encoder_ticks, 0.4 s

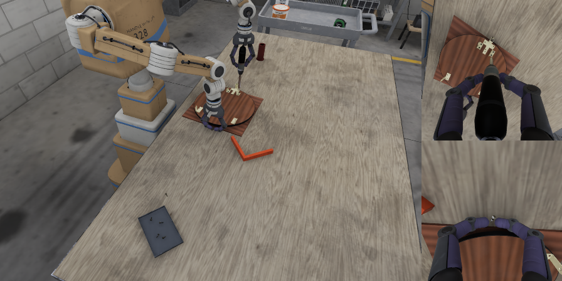R joints 85 3 -114 59 -66 7 -28, 454 -140 -1, 0 1 -100, -100 6 0, 9, tips 0 -13 130, 0 13 131. L joints 113 -1 -120 61 -71 33 1, 488 124 192, 2 -3 -100, 87 50 0, 24, tips 0 20 146, 0 -21 147. Torso joints 475. Base. Camera 756 -962 824, -25 65 -71, 93 36 1
3016,2087,752,2716,1302,2122,1728,9,0,-13,130,0,13,131,3331,2041,681,2739,1237,2423,2064,24,0,20,146,0,-21,147,475,0,0,2048

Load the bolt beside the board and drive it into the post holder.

3014,2086,751,2713,1303,2122,1727,1,0,-8,130,0,8,131,3333,2037,677,2730,1235,2430,2060,9,0,-5,134,0,14,129,475,0,0,2048
